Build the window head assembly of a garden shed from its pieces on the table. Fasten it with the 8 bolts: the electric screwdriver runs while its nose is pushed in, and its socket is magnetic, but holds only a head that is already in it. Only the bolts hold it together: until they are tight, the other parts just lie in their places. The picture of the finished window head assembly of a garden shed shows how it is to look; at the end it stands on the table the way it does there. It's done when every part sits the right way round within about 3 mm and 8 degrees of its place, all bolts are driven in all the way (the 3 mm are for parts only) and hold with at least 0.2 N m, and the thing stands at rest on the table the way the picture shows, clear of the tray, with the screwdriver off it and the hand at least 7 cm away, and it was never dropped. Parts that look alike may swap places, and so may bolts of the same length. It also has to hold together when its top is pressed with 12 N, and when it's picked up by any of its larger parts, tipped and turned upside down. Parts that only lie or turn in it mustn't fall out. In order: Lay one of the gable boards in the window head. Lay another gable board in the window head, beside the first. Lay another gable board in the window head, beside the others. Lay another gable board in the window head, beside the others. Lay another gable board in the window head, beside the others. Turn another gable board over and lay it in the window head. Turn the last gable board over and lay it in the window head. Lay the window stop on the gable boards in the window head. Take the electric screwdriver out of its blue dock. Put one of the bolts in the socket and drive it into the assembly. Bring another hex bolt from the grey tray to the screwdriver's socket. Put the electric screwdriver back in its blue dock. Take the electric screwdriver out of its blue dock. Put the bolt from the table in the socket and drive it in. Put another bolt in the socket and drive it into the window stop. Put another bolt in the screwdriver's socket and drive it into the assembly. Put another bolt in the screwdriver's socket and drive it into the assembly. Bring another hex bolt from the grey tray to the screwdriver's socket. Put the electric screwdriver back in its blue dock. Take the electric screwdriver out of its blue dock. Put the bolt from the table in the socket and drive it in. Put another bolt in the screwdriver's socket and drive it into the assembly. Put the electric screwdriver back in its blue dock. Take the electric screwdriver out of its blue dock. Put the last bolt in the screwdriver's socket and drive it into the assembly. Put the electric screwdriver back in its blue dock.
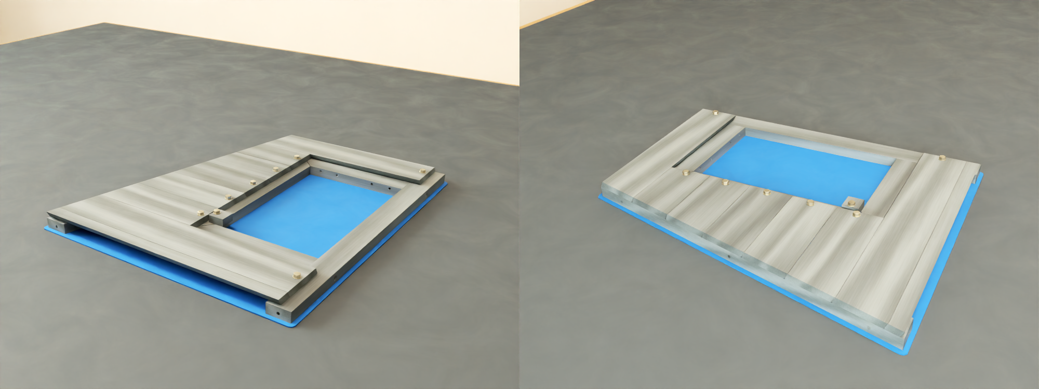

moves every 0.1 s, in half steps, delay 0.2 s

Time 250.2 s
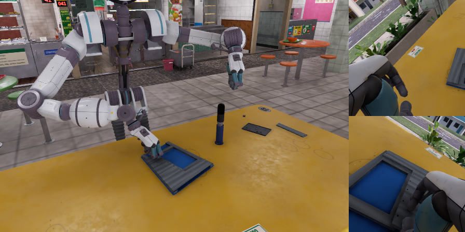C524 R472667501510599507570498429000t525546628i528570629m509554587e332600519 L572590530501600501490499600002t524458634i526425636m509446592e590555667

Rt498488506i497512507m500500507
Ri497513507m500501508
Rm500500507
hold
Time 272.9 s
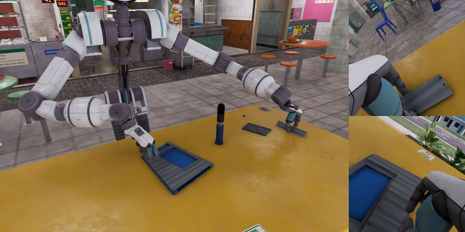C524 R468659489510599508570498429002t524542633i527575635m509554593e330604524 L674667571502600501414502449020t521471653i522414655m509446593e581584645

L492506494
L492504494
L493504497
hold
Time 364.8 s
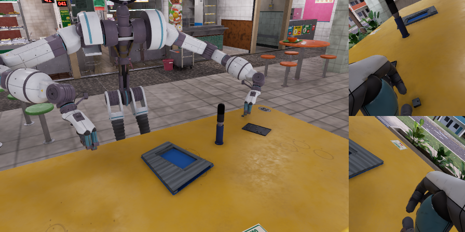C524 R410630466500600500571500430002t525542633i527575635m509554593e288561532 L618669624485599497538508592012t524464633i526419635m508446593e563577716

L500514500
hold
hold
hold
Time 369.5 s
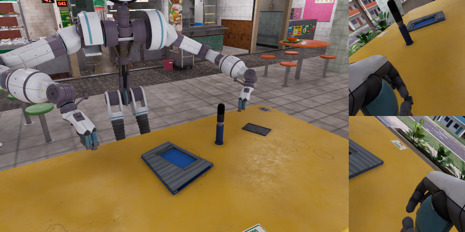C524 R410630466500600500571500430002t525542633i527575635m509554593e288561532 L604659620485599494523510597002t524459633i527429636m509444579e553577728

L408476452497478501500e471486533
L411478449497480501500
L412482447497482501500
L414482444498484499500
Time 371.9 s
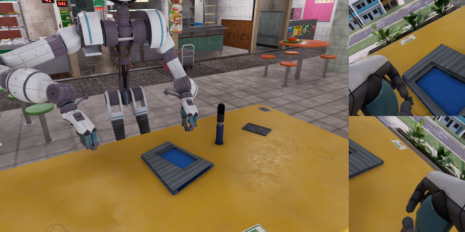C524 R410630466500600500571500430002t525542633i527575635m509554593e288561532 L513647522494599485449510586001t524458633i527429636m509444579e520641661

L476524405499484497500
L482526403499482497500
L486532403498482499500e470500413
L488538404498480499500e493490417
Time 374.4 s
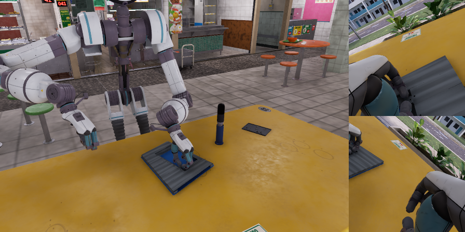C524 R410630466500600500571500430002t525542633i527575635m509554593e288561532 L508668481499599483428511568001t525458633i528429636m509444579e513640620

L504508500
L504506500502502501500
L503506499
Li501506497
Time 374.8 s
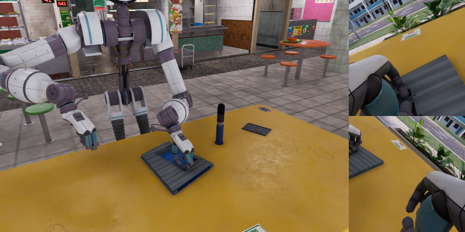C524 R410630466500600500571500430002t525542633i527575635m509554593e288561532 L508669481499599484428511569001t525458633i528429635m509444579e513640620

L500504500t500494498
hold
hold
hold
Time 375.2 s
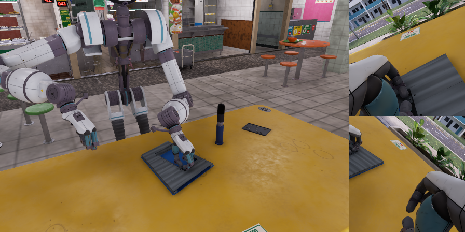C524 R410630466500600500571500430002t525542633i527575635m509554593e288561532 L508669480499599484429510569001t524458633i528429636m509444579e513640620

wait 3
Lt500496499i500505498
Lt500499499i500502499
Lt500501500i500499500
hold
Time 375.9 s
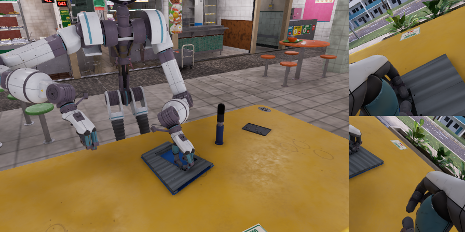C524 R410630466500600500571500430002t525542633i527575635m509554593e288561532 L508669480499599484429510569001t524458633i527429636m509444579e513640620

Lt500501500i500498500
Lt500502500
Lt500504500i500496500
Lt500504500
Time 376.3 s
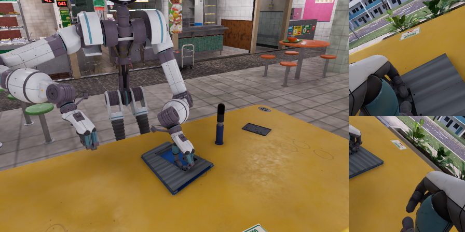C524 R410630466500600500571500430002t525542633i527575635m509554593e288561532 L509670480499599484429510569004t524460633i527427636m509444579e513640620

Lt500502501i499495500m500501506
Lt500500501i499497500m500502509
Lm500502509
Lt500499500m500500507
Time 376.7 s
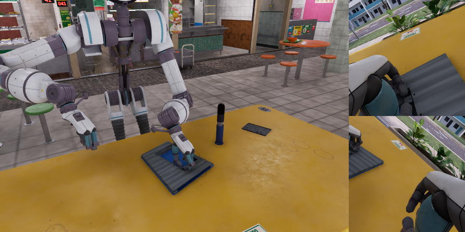C524 R410630466500600500571500430002t525542633i527575635m509554593e288561532 L509670480499599484429510569008t524462633i526422636m509446586e513640620

Lm500500504
hold
Lm500500501
hold
hold
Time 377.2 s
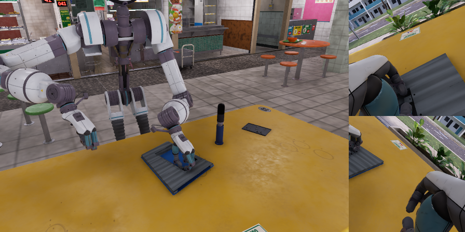C524 R410630466500600500571500430002t525542633i527575635m509554593e288561532 L509670480499599484429510569007t524462633i526422636m509446591e513640620

L499496502
L499492502
L501484503m500500501
L506478507e513496502
L517474515m500500501
L524474520m500500501
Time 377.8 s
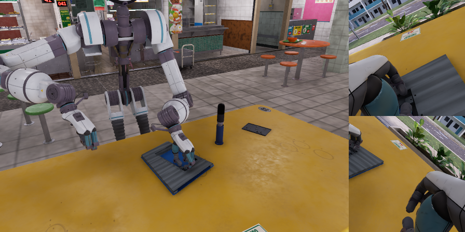C524 R410630466500600500571500430002t525542633i527575635m509554593e288561532 L509667481499599484429510569007t524462633i526422636m509446592e515639620

L522480519
L516486514
hold
hold
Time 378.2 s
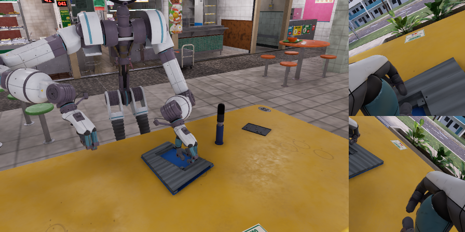C524 R410630466500600500571500430002t525542633i527575635m509554593e288561532 L513662485499599484429510569007t524462633i526422636m509446593e518639623

hold
L500500500
hold
hold
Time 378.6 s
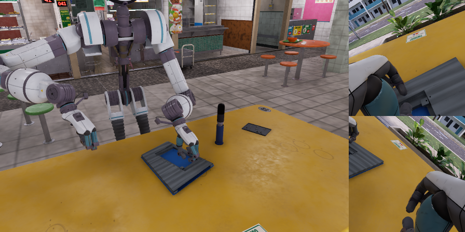C524 R410630466500600500571500430002t525542633i527575635m509554593e288561532 L513662485499599484429510569007t524462633i526422636m509446593e518639623

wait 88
Rt500500501i500500501
Rt500495506i499507508m499501506
Rt500483516i500525518m498505526
Rt501463520i504543518m498533552
Rt497454513i508545509m501562553
Rt499467505i504525501m502570533
Rt497481498i504510498m502541509
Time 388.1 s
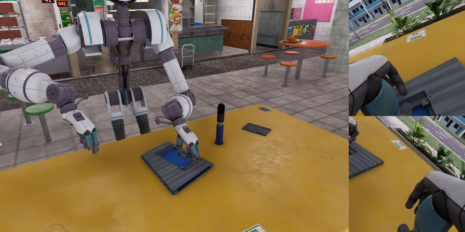C524 R410630466500600500571500430053t525516652i528610656m507569635e288561532 L513662485499599484429510569007t524462633i526422636m509446593e518639623

Rt499491498i502503499m501521500
Rm500507499
hold
hold
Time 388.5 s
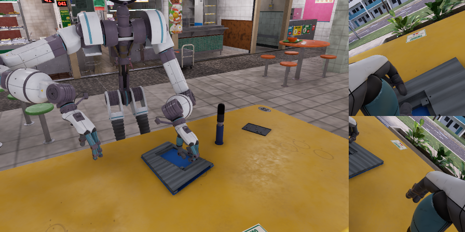C524 R410630466500600500571500430118t522488652i533626655m509627655e288561532 L513662485499599484429510569007t524462633i526422636m509446593e518639623

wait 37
Rt500505501i500499500m500499500
R504500502t500509501i500496500m500496500 L500496500
R508498506t499511501i500493500m500492500 L500492500
R521494512500498500500t499511500i500494499m500490500 L502478501
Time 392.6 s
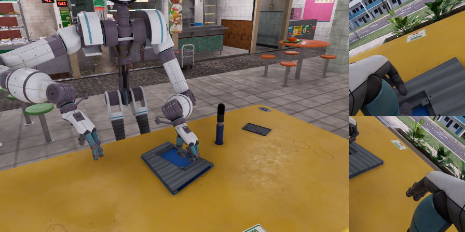C524 R410630466500600500571500430118t522489652i533625655m509630654e288561532 L513662485499599484429510569007t524462633i526422636m509446593e518639623

R535492519500494500500t500511500i500495498m500489500 L503464504500504500500
R557486529502490501500t500511500i500494499m500489500 L511454505497514496500e537484506
R579480539502488501500i500492500m500489500 L523454508495526496500
R592476543499486502500t500507500i500490500m500489500 L532458511495534496500
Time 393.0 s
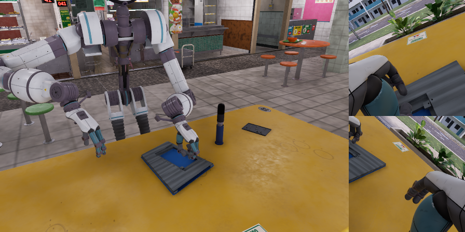C524 R418628470500600501574501433091t521505653i533615655m509616654e292565529 L514654486499599483432512572007t524462633i526422636m509446593e522637623

R596476545501486503500t500505500i500495500m500495500 L534464512495536496500
R596474545502486501500t500504500i500496500m500495500 L535464510495536496500
R592476544502486501500t500501500i501500500m500499500e573536457 L540464510496536494500
R590478544502486501500t500507500i500496500m500496500 L541464511496536494500
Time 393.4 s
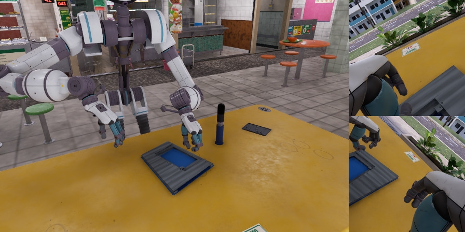C524 R438623480499600502580502441075t521512653i533607655m509606654e306575521 L521646488499598480453517587007t524462633i526422636m509446593e536631629

R590476544500486500500t501515499i500492500m500492499 L545468512498536495500
R591476547500486500500t501518499i499490500m500491499 L550470515498536495500
R591474545502486501500t500495500i501500500m500501500 L555470515498536495500
R592472543502486501500i500504500 L557474516500536496500
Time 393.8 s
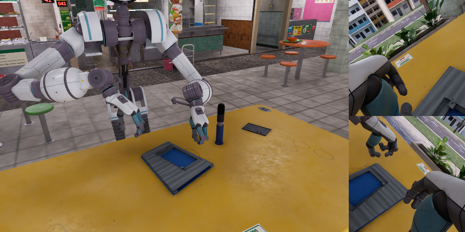C524 R455619488498600502586502448059t522521653i533601655m509600654e323582512 L529640490500598479476520595007t524462633i526422636m509446593e552620635

R590472543500488500500e595514463 L559476517500536496500
R590476544500488500500i500502500 L563480516500536496500
R591476545502486501500 L567484518502534496500
R591476545502486501500 L570484520502534496500
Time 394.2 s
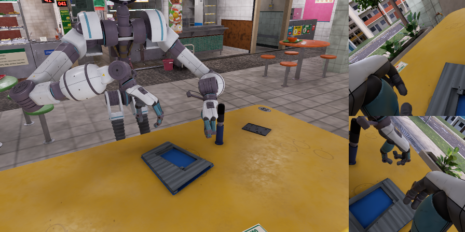C524 R475613498497600502590503457069t522514653i533603655m509603654e344586504 L541634493500598479503521598007t524462633i526422636m509446593e566607641

R592476543500488500500 L569490522503536495500
R590478544500488500500e600496485 L570494524504536495500
R590476544500486500500 L572494525504534495500
R590476543503486499500 L573498528504534495500
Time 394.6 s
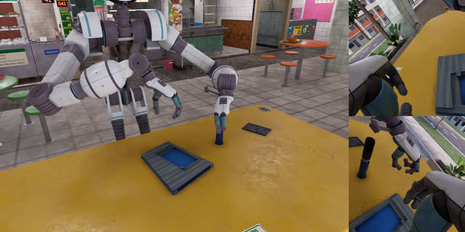C524 R495608508496600503594504466070t522513653i534603655m509603654e367587500 L555632498499598482529518594007t524462633i526422636m509446593e575594644

R594480544503486499500 L573508532506534496500
R594476544500486500500 L572510536508534497500
R593472546500486500500 L568512539508534497500
R593474546500486500500e601478506 L566518542508534497500
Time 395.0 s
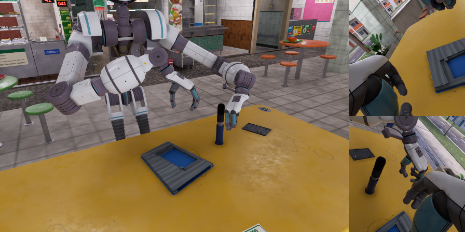C524 R518602519495600503597506478070t522513653i534603655m509603654e390585499 L572633506498599486556512582007t524462633i526422636m509446593e578589644

R596476545500486500500 L566524547508532497500
R597478543501484498500 L566528549509532495500
R594484544503482499500 L561532553511532496500
R590488543503480499500 L558534556512532499500
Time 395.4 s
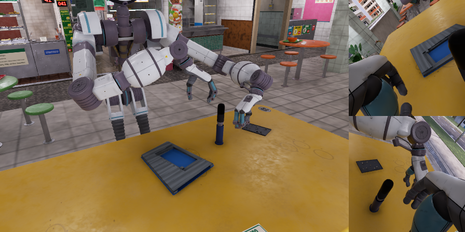C524 R536597528494600503599507487070t522513653i534603655m509603654e412581502 L585637515498600490573508568007t524462633i526422636m509446593e579587642

R588496544503478499500 L555536557512532499500
R573514537500480500500 L556540560510532498500
R554532526500484500500e543500522 L556542564510530498500
R529540514501492498500 L554544568512530499500
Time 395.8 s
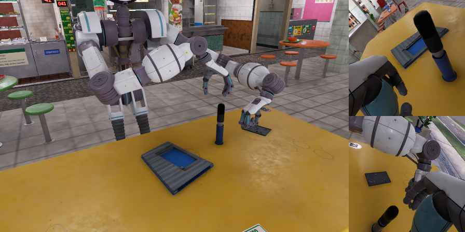C524 R557597538492600504600508505070t522513653i534603655m509603654e431577508 L599645529497600498589503546007t524462633i526422636m509446593e580585638

R509540504 L553540567512532499500e503486475
R496530498 L552536564512532499500
R495518497 L550534563512530499500
L546532562511530501500
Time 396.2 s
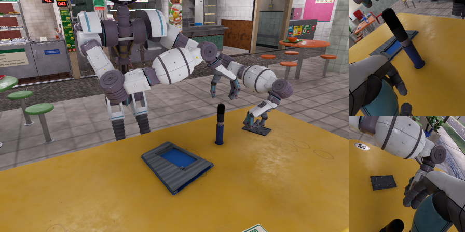C524 R561604540492600504599508509070t522513653i534603655m509603654e433579511 L609653542497600503596502527007t524462633i526422636m509446593e580583634

L543524554511528501500
L539514540509522500500
L531508528507516499500
L521504517507510499500
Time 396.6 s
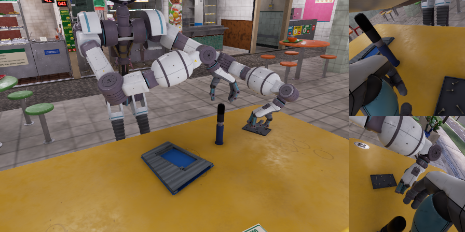C524 R561605540492600504599507508070t522513653i534603655m509603654e432580511 L619658554497599510600503507007t524462633i526422636m509446593e580581627

L514502509505506498500
L506502505
hold
hold
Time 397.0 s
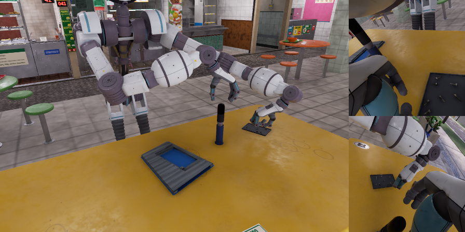C524 R561605540492600504599507508070t522513653i534603655m509603654e432580511 L623659557497599512600503500007t524462633i526422636m509446593e579580623

hold
hold
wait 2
R500504500
R502514501
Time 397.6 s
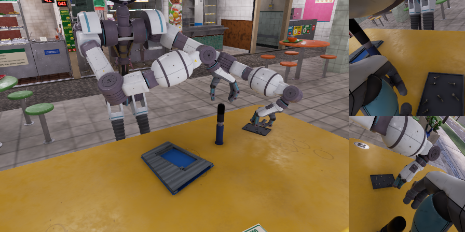C524 R561605540492600504599507508070t522513653i534603655m509603654e432580511 L623659558498599513600502500007t524462633i526422636m509446593e579580624

R502526501
R500542500500498500500
R500556500
R499562502
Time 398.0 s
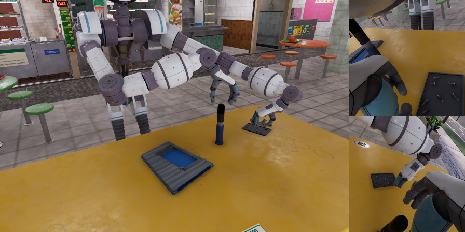C524 R561611540492600504599507509070t522513653i534603655m509603654e432583512 L623659558498599513600502500007t524462633i526422636m509446593e579580624

R499562502t500501500i500499500m500499500
R499558502
R499554502i500498500
R500548500e491518505
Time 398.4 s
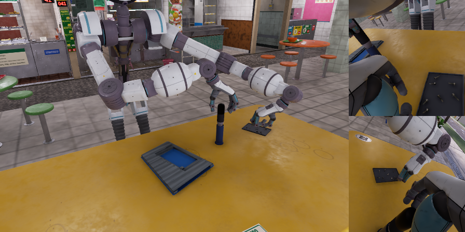C524 R561624540492600504599508509069t522514653i534603655m509602654e430590515 L623659558498599513600502500007t524462633i526422636m509446593e579580624

R500542500
R498532499
R500518500
R500508500
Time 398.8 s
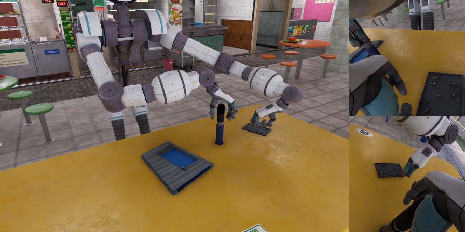C524 R561633540492600504599508509068t522514653i534601655m509602654e428593516 L623659558498599513600502500007t524462633i526422636m509446593e580580624

hold
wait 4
R500502500t500502500i500498500m500499500
R500508500i500499500
R500512500t500509500i500496500m500496500
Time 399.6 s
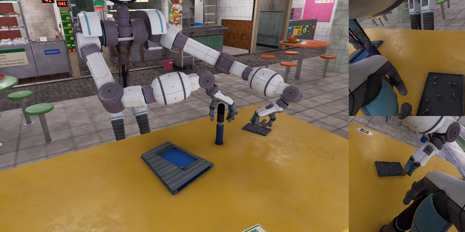C524 R561634540492600504599507509067t522514653i534601655m509602654e428594516 L623659558498599513600502500007t524462633i526422636m509446593e580580624

R500510500t501519498i499491499m500491499
R500508500t501522497i499489499m500489498
R500508500t501525495i499486498m500486497
R500510500t499491501i501502500m500501501
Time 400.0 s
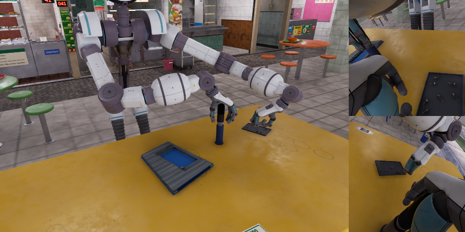C524 R561636540492600504599507509048t522527652i533595654m509596654e428594517 L623659558498599513600502500007t524462633i526422636m509446593e580580624

R502508501t499487502i501505501
Rt499484502
Rt500494501
R500506500t500501500
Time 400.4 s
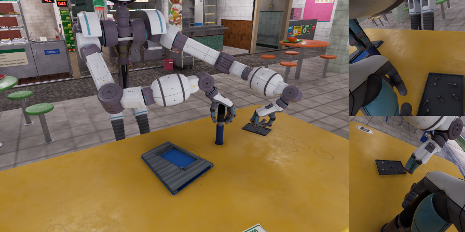C524 R561637540492600504599507509052t521521653i534593654m509594654e428595517 L623659558498599513600502500007t524462633i526422636m509446593e580580624

Rt500503500
Rt500504500i500498500m500499500 L500498500
Rt500501500i500495500m500495500
Ri500495500
